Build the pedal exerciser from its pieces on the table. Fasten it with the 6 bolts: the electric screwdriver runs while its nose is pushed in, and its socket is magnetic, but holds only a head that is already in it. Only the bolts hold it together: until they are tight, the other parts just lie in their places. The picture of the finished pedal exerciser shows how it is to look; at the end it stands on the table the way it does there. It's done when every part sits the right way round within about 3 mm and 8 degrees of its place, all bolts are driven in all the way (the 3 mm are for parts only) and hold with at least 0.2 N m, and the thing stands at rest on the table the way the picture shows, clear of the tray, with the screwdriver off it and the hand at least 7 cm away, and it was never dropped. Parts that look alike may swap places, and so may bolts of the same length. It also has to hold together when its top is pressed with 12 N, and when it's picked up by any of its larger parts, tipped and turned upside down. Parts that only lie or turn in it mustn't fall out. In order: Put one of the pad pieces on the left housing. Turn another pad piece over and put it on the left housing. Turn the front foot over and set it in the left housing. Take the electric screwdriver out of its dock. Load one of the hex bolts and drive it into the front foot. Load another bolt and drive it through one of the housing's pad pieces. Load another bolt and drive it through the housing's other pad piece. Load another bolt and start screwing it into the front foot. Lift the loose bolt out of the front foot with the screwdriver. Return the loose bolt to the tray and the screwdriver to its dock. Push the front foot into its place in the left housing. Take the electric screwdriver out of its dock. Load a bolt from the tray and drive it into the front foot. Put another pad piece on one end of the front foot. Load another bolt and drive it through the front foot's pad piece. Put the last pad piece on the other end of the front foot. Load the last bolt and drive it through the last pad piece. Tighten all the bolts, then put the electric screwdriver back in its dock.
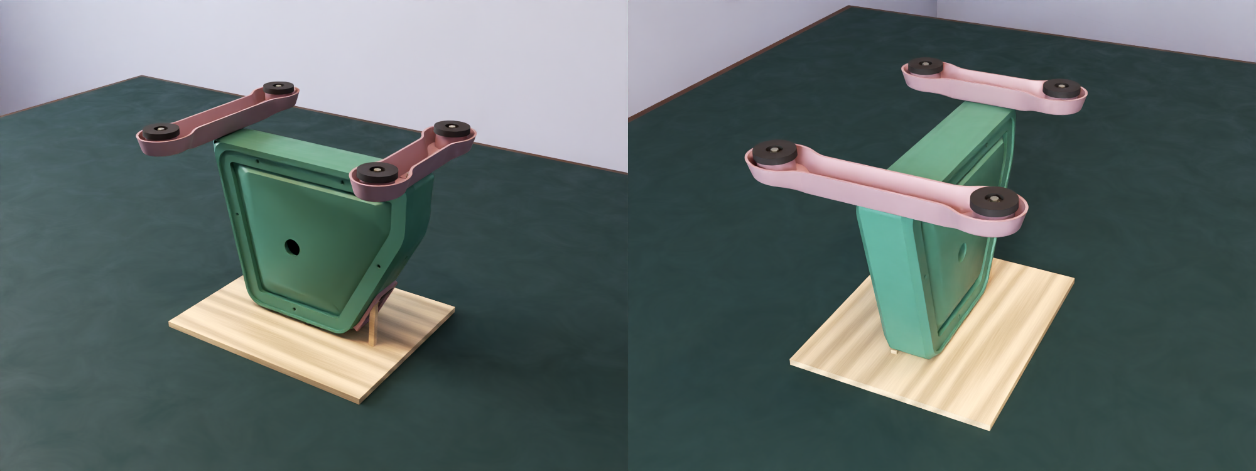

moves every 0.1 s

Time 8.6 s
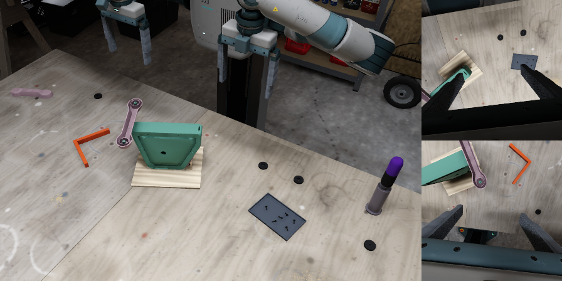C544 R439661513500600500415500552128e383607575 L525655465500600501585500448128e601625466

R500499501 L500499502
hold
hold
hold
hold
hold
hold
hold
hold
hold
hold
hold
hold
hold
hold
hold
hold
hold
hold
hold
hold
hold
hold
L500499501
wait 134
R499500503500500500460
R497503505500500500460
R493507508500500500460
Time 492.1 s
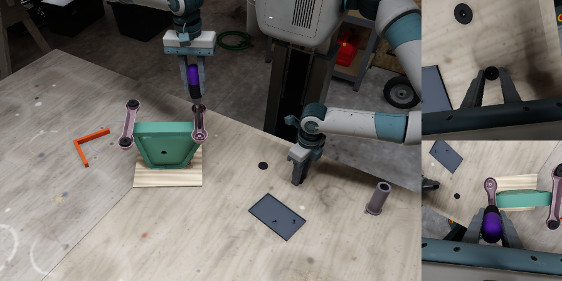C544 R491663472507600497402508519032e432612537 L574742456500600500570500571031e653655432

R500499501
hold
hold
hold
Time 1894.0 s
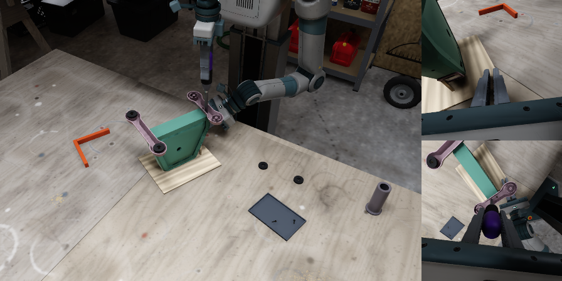C544 R499661489498600497518503598033e425583530 L481738504420555475470501596008e599719571

hold
hold
hold
hold
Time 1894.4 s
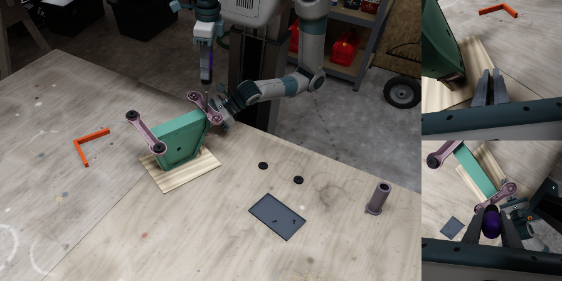C544 R499661489498600497518503598033e425583530 L481738504420555475470501596008e599719571

hold
hold
hold
hold
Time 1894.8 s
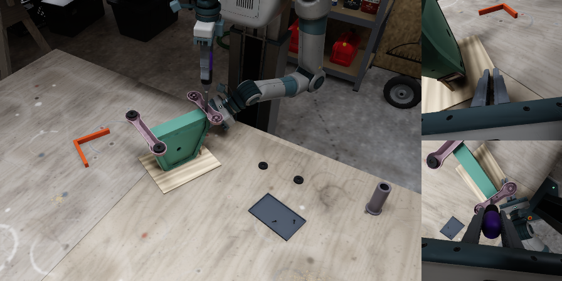C544 R499661489498600497518503598033e425583530 L481738504420555475470501596008e599719571

hold
hold
hold
hold
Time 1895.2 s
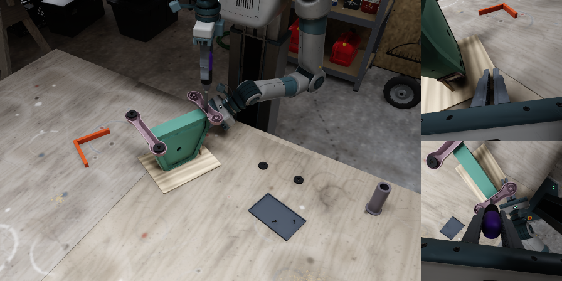C544 R499661489498600497518503598033e425583530 L481738504420555475470501596008e599719571

hold
hold
hold
hold
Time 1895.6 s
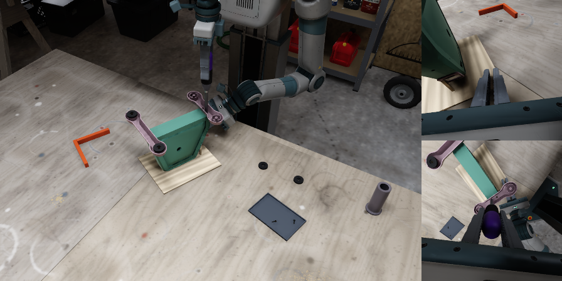C544 R499661489498600497518503598033e425583530 L481738504420555475470501596008e599719571

hold
hold
hold
hold
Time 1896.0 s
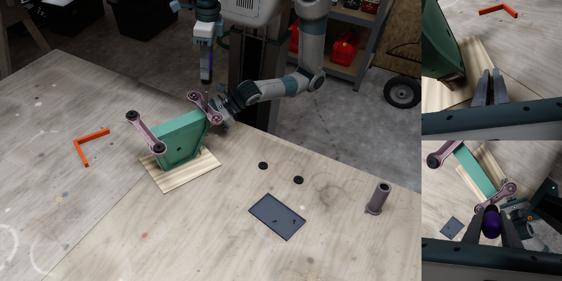C544 R499661489498600497518503598033e425583530 L481738504420555475470501596008e599719571

hold
hold
hold
hold
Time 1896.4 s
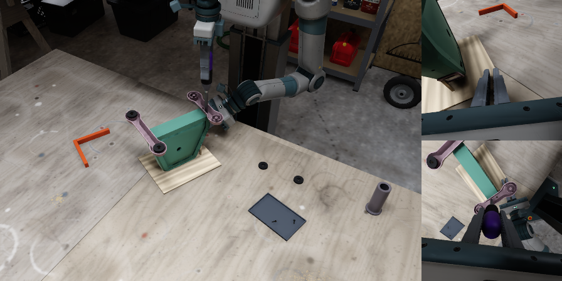C544 R499661489498600497518503598033e425583530 L481738504420555475470501596008e599719571

hold
hold
hold
hold
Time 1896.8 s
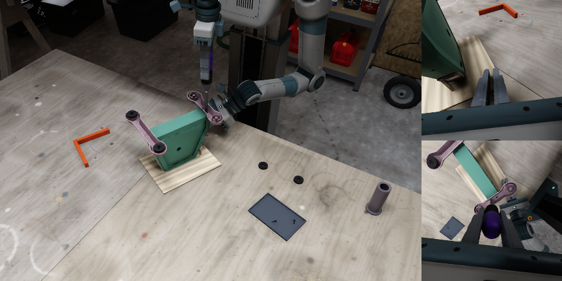C544 R499661489498600497518503598033e425583530 L481738504420555475470501596008e599719571

hold
hold
hold
hold
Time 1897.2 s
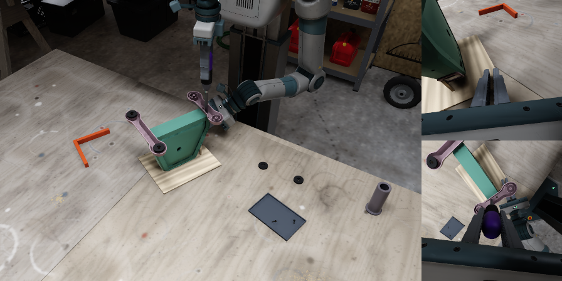C544 R499661489498600497518503598033e425583530 L481738504420555475471501596008e599719571

hold
R498505500
hold
hold
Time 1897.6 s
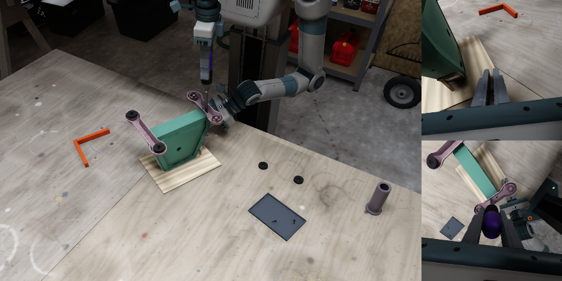C544 R499661489498600497518503598033e425583530 L481738504420555475471501596008e599719571

hold
R498504500
hold
hold
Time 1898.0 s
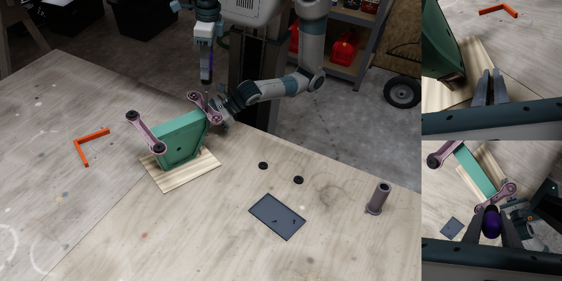C544 R499661489498600497518503598033e425583530 L481738504420555475471501596008e599719571

hold
R498504500503500499500
R500504499504500502500
R503501497505501505500
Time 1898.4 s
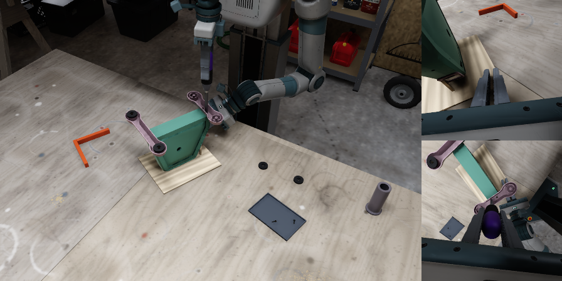C544 R499661489497600498518503598033e426583530 L481738504420555475470501596008e599719571

R506501495505501505500
R507501495
R504505496
R502507496502500500500
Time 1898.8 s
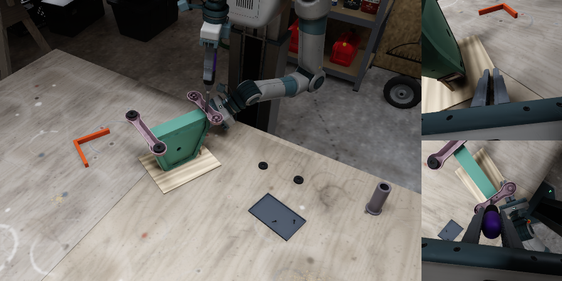C544 R501661488492600500519502598033e432582527 L481738504420555475470501596008e599719571

R500510497
R500511497
hold
hold
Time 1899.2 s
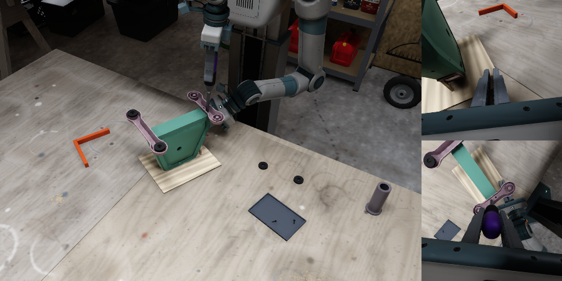C544 R501662488493600504518497598033e433583526 L481738504420555475471501596008e599719571

hold
hold
R499509496
R499508495
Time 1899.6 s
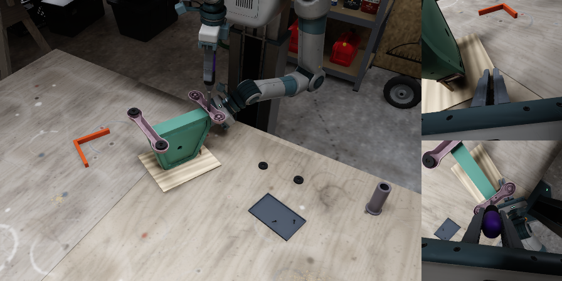C544 R501662489495600503518498598033e431584527 L481738504420555475470501596008e600719571

R497504496497501500500
R496499497498501497500
R494498497497501496500
R494497497498502496500
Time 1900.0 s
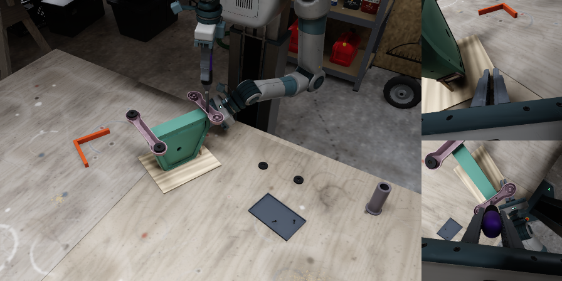C544 R499661489496600501518500598033e428584528 L481738504420555475471501596008e600719571

R498499498499501496500
hold
hold
hold
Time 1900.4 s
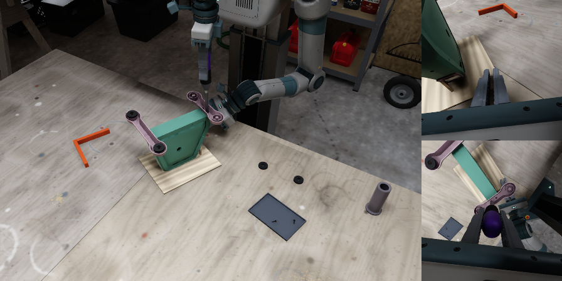C544 R498661489499600500518500598033e425584530 L481738504420555475471501596008e600719571

hold
hold
hold
hold
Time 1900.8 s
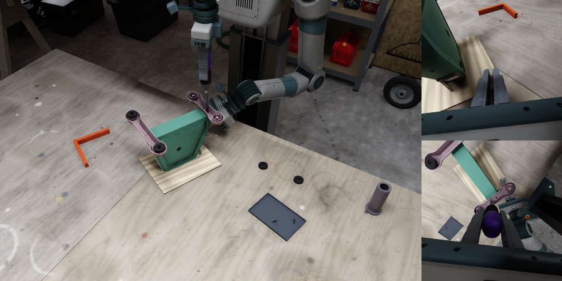C544 R498661489500600500518500598033e425584530 L481738504420555475471501596008e600719571

hold
hold
hold
hold
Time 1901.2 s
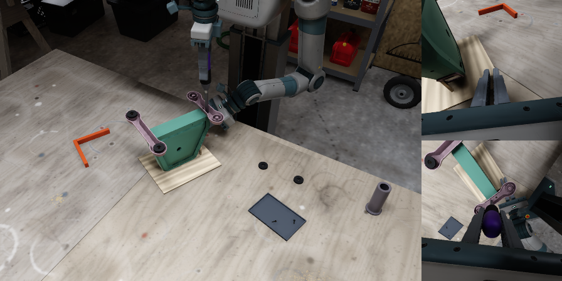C544 R498661489500600500518500598033e425584530 L481738504420555475471501596008e600719571

hold
hold
R501501498
R501500498
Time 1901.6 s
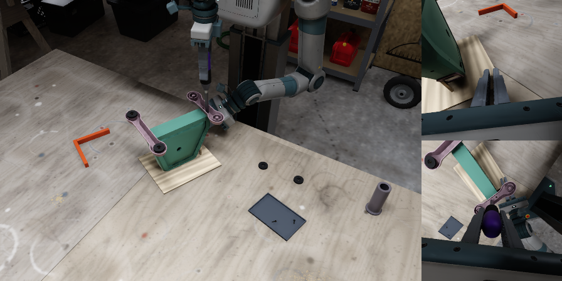C544 R498661489500600500518500598033e425584530 L481738504420555475471501596008e600719571

hold
hold
hold
hold
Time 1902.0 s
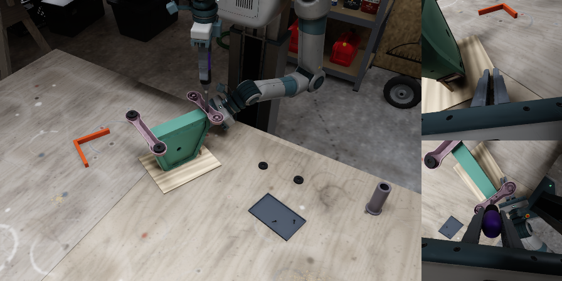C544 R498661489501600500518500598033e424585530 L481738504420555475471501596008e600719571

hold
hold
hold
hold
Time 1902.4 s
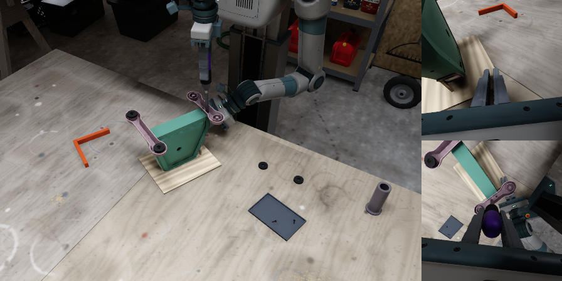C544 R498661489501600500518500598033e424585530 L481738504420555475471501596008e600719571

hold
hold
hold
hold
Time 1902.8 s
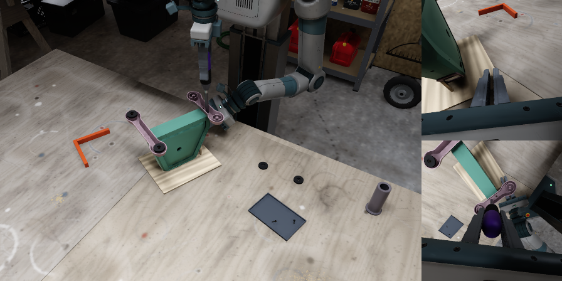C544 R498661489502600500519500598033e424585530 L481738504420555475471501596008e600719571

hold
hold
hold
R499500500497500503500
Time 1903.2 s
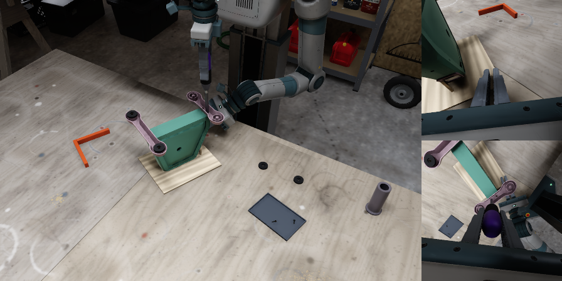C544 R498661488502600500518500598033e424585530 L481738504420555475471500596008e600719571

R499500502493500503500
R500501504492500503500e499487505
R499500505
R499502504
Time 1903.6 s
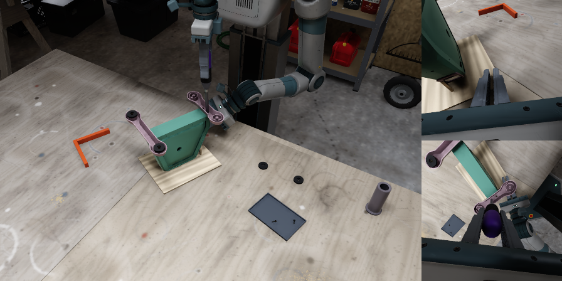C544 R499661490501600495518505598033e423583532 L481738504420555475471501596008e600719571

R499505502
R499507501
R499509500
R499509499
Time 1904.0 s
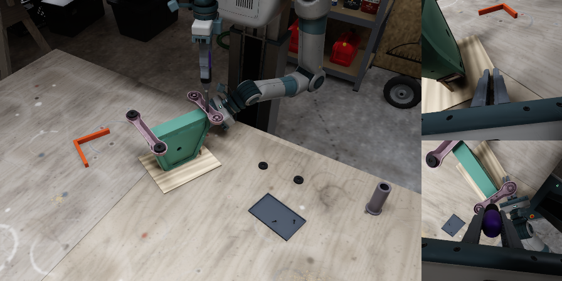C544 R499662491501600494518506598032e422583532 L481738504420555475471501596008e600719571

hold
hold
hold
hold
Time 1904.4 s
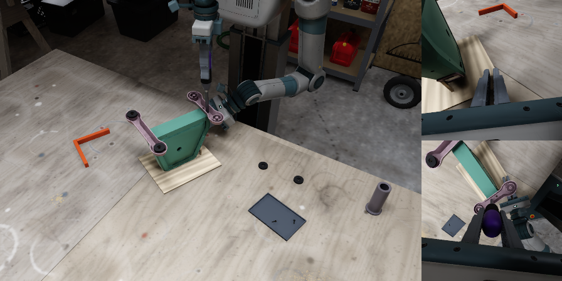C544 R499662491501600493518506598033e422583532 L481738504420555475471501596008e600719571

R499506499
R499503498501500502500
R498499496503501502500
R498497493504501502500
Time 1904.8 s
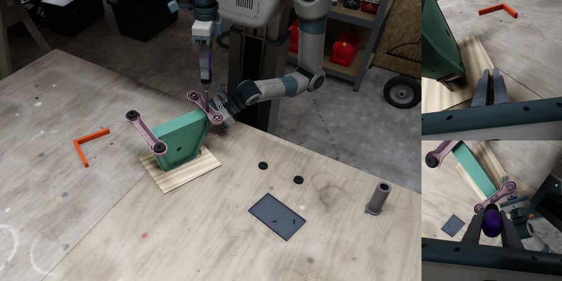C544 R499661490501600495519504598032e423583531 L481738504420555475471501596008e600719571

R499497492505500502500
R499499494504500502500
hold
hold
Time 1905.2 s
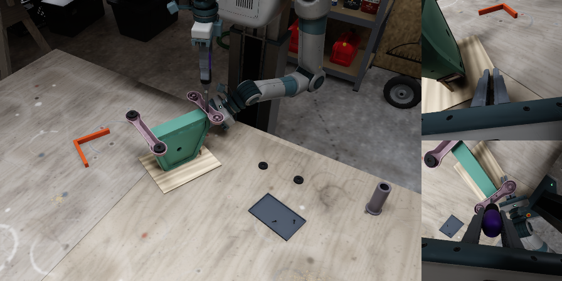C544 R499661489501600499518501598033e424584530 L481738504420555475471501596008e600719571

R499500498501500502500
R499500498
hold
hold
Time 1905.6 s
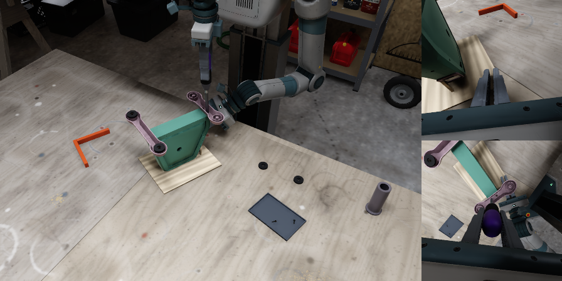C544 R499661489502600499519500598033e424584530 L481738504420555475471501596008e600719571

hold
hold
hold
hold
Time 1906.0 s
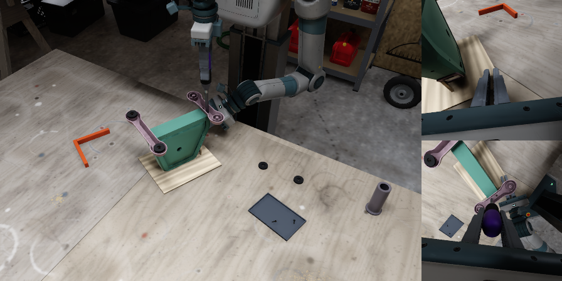C544 R499661489502600499519500598033e424584530 L481738504420555475471501596008e600719571

hold
hold
hold
hold
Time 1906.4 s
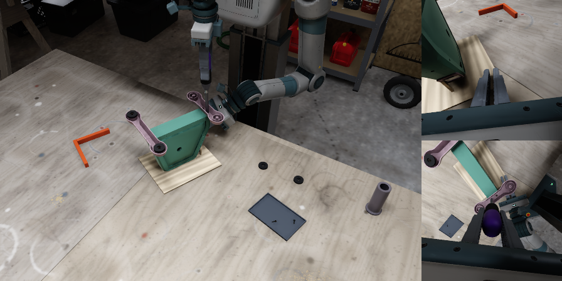C544 R499661489502600499519500598033e424584530 L481738504420555475471501596008e600719571

hold
hold
hold
hold
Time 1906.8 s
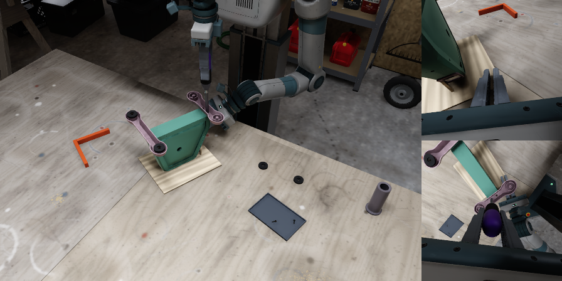C544 R499661489502600499519500598033e424584530 L481738504420555475471501596008e600719571

hold
hold
hold
hold
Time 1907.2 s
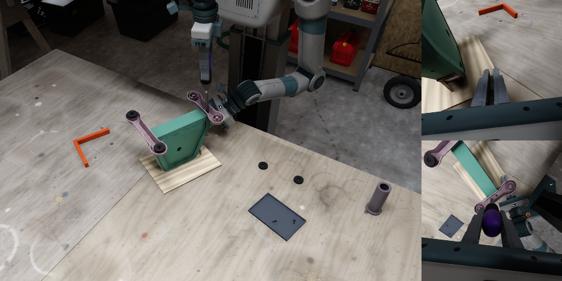C544 R499661489502600500519500598033e424584530 L481738504420555475471501596008e600719571

hold
hold
hold
hold
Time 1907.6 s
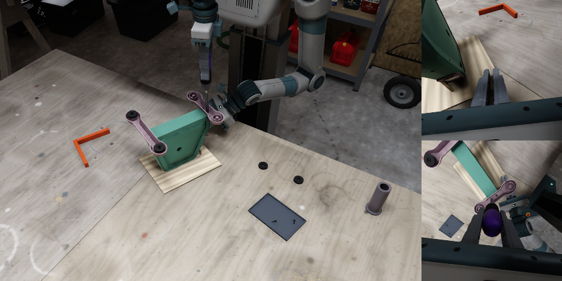C544 R499661489502600499519500598033e424584530 L481738504420555475471501596008e600719571

hold
hold
hold
hold
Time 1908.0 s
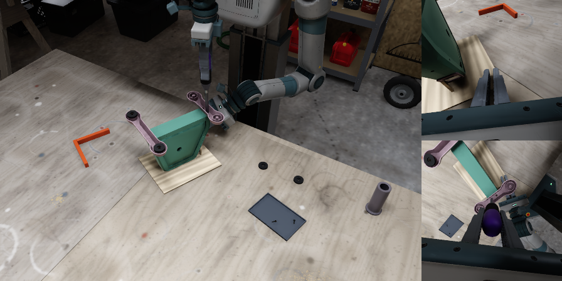C544 R499661489502600500519500598033e424584530 L481738504420555475471501596008e600719571

hold
R497500500498500501500
R496500501496500499500
R495501503495500498500
